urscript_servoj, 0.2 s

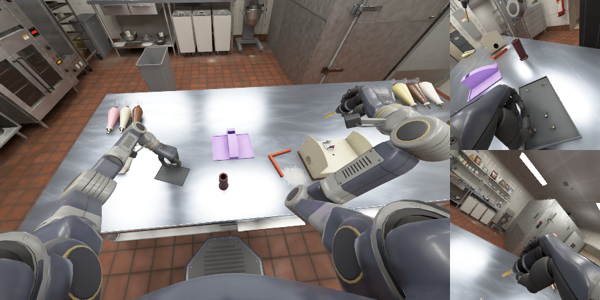R joints 24 36 23 124 23 -92 -22, 471 -421 370, 59 -15 -80, 77 -20 61, 27, tips 14 26 124, 24 68 125, 7 69 125, -10 43 56, -22 42 51. L joints 30 58 -66 29 90 -92 -103, 512 233 6, -19 -2 -98, 16 99 -5, 7, tips 18 -32 106, 18 -63 108, 7 -43 74, -10 -40 66, -21 -39 59. Torso joints 582. Base. Camera 107 -5 674, 59 -4 -80, -7 -100 0
servoj([0.4164, 0.6338, 0.4078, 2.1642, 0.3976, -1.5971, -0.3810]) # right
rq_move(183) # right
set_thumb([0.014, 0.026, 0.124]) # right
set_index([0.024, 0.068, 0.125]) # right
set_middle([0.007, 0.069, 0.125]) # right
set_ring([-0.010, 0.043, 0.056]) # right
set_little([-0.022, 0.042, 0.051]) # right
servoj([0.5192, 1.0181, -1.1437, 0.5089, 1.5778, -1.6100, -1.7971]) # left
rq_move(238) # left
set_thumb([0.018, -0.032, 0.106]) # left
set_index([0.018, -0.063, 0.108]) # left
set_middle([0.007, -0.043, 0.074]) # left
set_ring([-0.010, -0.040, 0.066]) # left
set_little([-0.021, -0.039, 0.059]) # left
set_torso([0.582])
set_base([0.000, 0.000, 0.0000])

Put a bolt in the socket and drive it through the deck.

servoj([0.4167, 0.6362, 0.4067, 2.1651, 0.3965, -1.5995, -0.3798]) # right
rq_move(223) # right
set_thumb([0.019, 0.057, 0.112]) # right
set_index([0.022, 0.054, 0.120]) # right
set_middle([0.006, 0.055, 0.120]) # right
set_ring([-0.011, 0.043, 0.056]) # right
set_little([-0.021, 0.042, 0.051]) # right
servoj([0.5013, 1.0132, -1.1385, 0.4715, 1.5757, -1.5984, -1.8236]) # left
rq_move(237) # left
set_thumb([0.018, -0.031, 0.106]) # left
set_ring([-0.010, -0.040, 0.065]) # left
set_little([-0.022, -0.039, 0.059]) # left
set_base([0.000, 0.000, 0.0003])
